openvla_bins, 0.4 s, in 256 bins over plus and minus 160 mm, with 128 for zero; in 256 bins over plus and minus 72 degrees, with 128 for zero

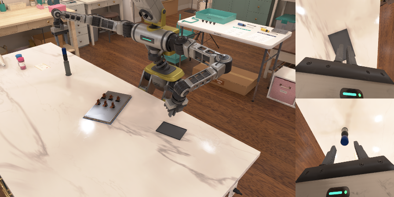R -620 -403 1846, 2 85 53, -71 38 -59, 56. L 129 83 1361, -15 62 77, 89 -26 39, 11. Base. Camera 1683, 0 -84 -54

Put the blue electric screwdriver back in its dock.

done
